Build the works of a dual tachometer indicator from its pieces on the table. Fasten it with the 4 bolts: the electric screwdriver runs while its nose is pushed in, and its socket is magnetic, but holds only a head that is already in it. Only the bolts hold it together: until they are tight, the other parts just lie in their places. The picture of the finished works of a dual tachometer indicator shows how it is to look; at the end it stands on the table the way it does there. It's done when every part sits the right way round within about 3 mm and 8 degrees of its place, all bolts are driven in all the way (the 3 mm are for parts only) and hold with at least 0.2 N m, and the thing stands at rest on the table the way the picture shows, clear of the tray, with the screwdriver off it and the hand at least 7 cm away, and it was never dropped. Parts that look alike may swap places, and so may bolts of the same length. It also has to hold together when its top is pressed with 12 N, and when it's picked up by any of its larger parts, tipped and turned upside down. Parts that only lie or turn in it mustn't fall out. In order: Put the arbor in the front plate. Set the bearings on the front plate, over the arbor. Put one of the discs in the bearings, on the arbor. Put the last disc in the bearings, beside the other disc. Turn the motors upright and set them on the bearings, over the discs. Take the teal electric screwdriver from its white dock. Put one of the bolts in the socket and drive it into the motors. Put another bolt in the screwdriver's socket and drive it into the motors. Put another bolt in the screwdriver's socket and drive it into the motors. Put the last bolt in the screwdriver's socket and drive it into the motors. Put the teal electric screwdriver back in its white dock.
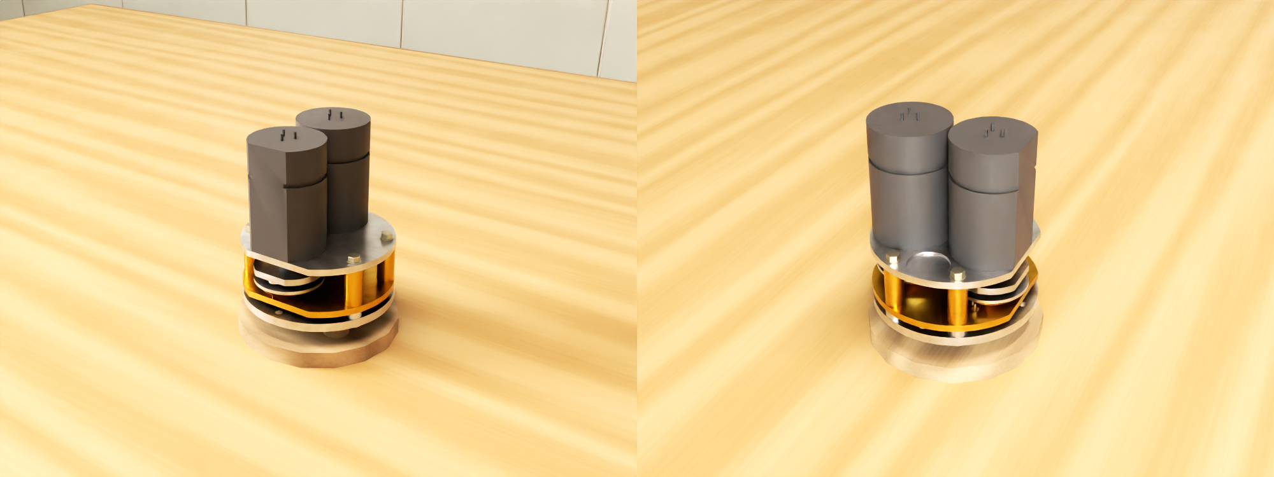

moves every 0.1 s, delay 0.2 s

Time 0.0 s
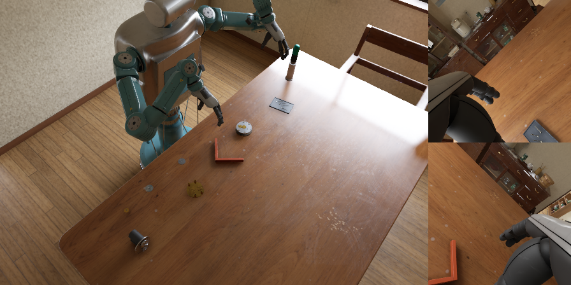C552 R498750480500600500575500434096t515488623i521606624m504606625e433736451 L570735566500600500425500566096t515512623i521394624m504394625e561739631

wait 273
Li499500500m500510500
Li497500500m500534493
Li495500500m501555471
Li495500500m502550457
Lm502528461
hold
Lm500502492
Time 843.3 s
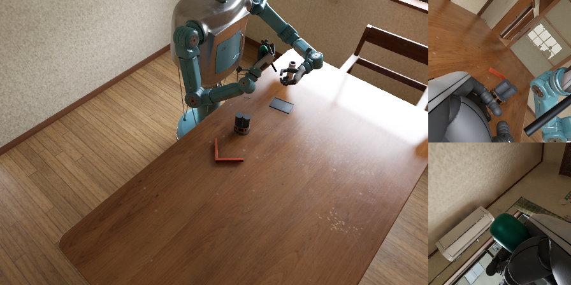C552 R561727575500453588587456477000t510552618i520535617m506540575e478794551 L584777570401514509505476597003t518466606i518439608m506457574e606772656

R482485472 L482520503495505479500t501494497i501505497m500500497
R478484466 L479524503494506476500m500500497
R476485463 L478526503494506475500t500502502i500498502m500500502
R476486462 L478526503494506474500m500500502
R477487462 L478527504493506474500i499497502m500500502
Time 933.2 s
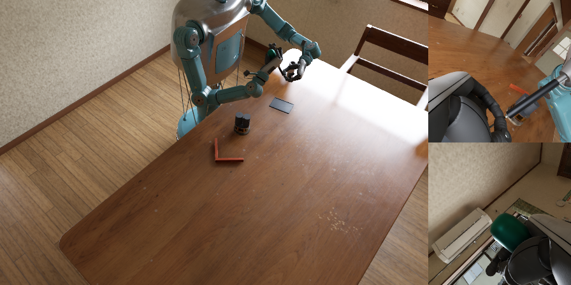C552 R569728570500454589587457477000t510552618i520534617m506541575e487793552 L588775569407529478473486595000t517459606i519447607m506455563e602776671

L499500501492484495500
L499500502491483495500
L500500502491483494500t501495498
L499501501491484494500
L499500501491484494500
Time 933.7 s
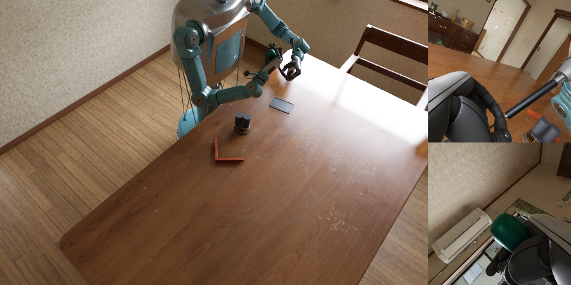C552 R569728570500454589587457477000t510552618i520534617m506541575e487793552 L589775569421532447445504584000t517459606i519447607m506455563e594780683

L498500501491484495500
L498500501491484495500
L498500501491484495500
L498500500492483494500
L498500500492484494500
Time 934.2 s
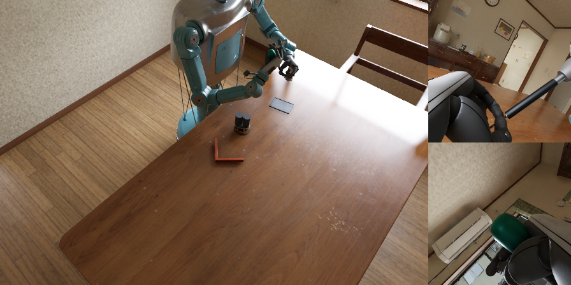C552 R569728570500454589587457477000t510552618i520534617m506541575e487793552 L589775568444529423425522563000t518459606i519447607m506455563e578788688

L499500501495489497500
L500501501498496499500
hold
Ri502492495
L500500500500500500500
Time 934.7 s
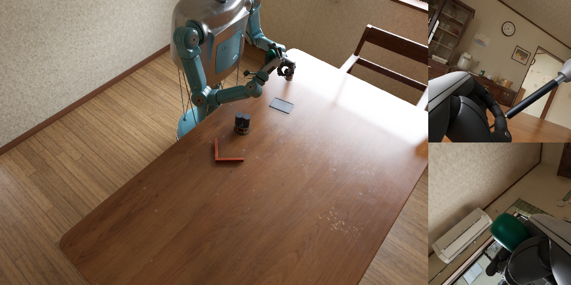C552 R569728570500454589587457477000t510552618i520534617m506541575e487793552 L589775568461524411417532546000t518459606i519447607m506455563e563793686

hold
hold
hold
hold
hold
hold
hold
hold
L500501500
hold
hold
Ri502491494
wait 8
L500499500
hold
Lt501496498i501505497
Lt500498499i500502499
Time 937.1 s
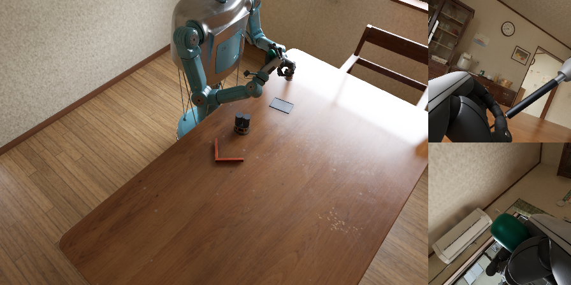C552 R569728570500453588587457477000t510552618i520534617m506541575e487793552 L589775568461524411417532546000t518459606i519447607m506455563e563793686

Lt500501500i500499500
hold
Lt500502500i500498500
Lt500503500i500497500
Lt500506500i499495500m500501504
Li499495500m500502507
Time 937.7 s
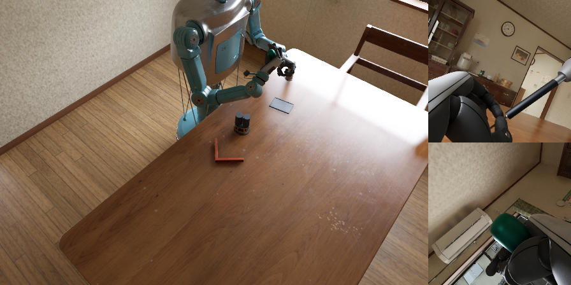C552 R569728570500454589587457477000t510552618i520534617m506541575e487793552 L589775568461524411417532546000t518460606i519445607m506455563e563793686

Lt500504500m500502507
Li500498501m500501506
Ri502492495 Lm500500505
Lm500500502
Lm500500502
